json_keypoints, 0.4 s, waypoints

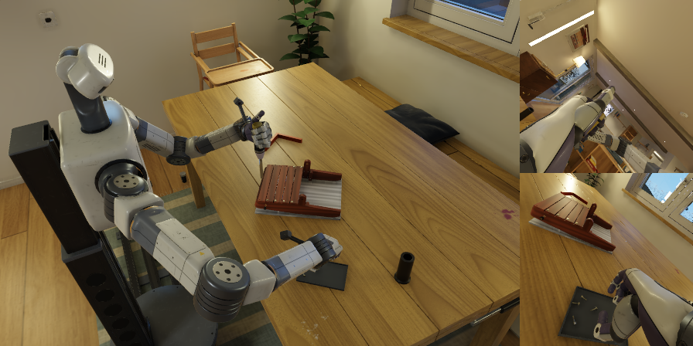R 540 -346 56, -5 13 -99, 80 60 3, 21, tips 17 22 106, 17 73 108, 6 43 74, -10 40 66, -21 39 59. L 446 -83 390, -67 -70 24, -73 60 -32, 0, tips 69 -93 80, 22 -49 86, 5 -43 81, -11 -41 78, -29 -44 74. Base. Camera 132 -1002 1037, 27 73 -63, 92 -40 -7
{"right": {"points": [546.2, -360.7, 175.1, 523.3, -357.9, 55.5, 556.5, -333.1, 56.9], "thumb": [16.8, 21.6, 106.2], "index": [16.6, 72.6, 107.9], "middle": [6.3, 43.4, 73.9], "ring": [-9.8, 39.8, 66.0], "little": [-21.3, 39.5, 59.1]}, "left": {"points": [527.2, 0.8, 360.6, 438.9, -76.8, 386.6, 453.6, -88.8, 393.1], "thumb": [68.8, -93.2, 79.7], "index": [21.8, -49.2, 86.2], "middle": [4.9, -43.0, 81.3], "ring": [-11.1, -40.9, 78.0], "little": [-28.8, -44.5, 73.9]}, "base": [0.0, 0.0, 0.000]}

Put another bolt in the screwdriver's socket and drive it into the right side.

{"right": {"points": [538.2, -363.7, 174.6, 517.9, -351.9, 55.1, 557.6, -339.1, 57.0], "thumb": [16.5, 20.7, 107.4], "index": [16.8, 72.9, 107.8], "middle": [6.3, 43.3, 73.4], "little": [-21.2, 39.5, 59.2]}, "left": {"points": [483.0, -48.3, 383.4, 390.4, -121.0, 409.1, 404.4, -133.7, 415.6], "thumb": [64.7, -95.4, 80.1], "index": [21.8, -48.4, 83.3], "middle": [4.9, -43.2, 76.4], "ring": [-11.2, -41.8, 74.6], "little": [-28.8, -44.1, 72.3]}, "base": [0.0, -0.2, 0.000]}
